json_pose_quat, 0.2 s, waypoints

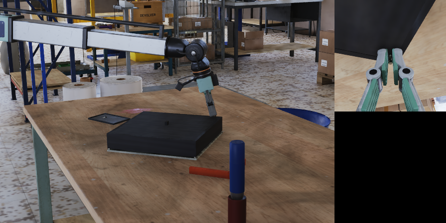R 887 -640 86, 23 -9 -97, 41 91 1, 6. Base. Camera -26 -2357 583, 38 89 -25, 92 -40 -2
{"arm": {"position": [0.887, -0.640, 0.086], "rotation": [0.121, 0.210, 0.970, -0.019], "gripper": 0.006}, "base": [0.000, 0.000, 0.000]}

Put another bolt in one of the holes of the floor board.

{"arm": {"position": [0.887, -0.640, 0.084], "gripper": 0.000}}
